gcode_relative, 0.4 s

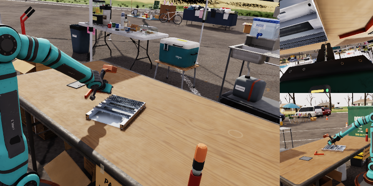R 707 167 70, 75 26 -62, -33 94 -1, 6. Base. Camera -182 -840 659, 70 59 -40, 67 -74 8

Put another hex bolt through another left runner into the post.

G91 G1 X0.0 Y-0.5 Z-2.4 A-0.4 B0.4 C0.0 S0.0
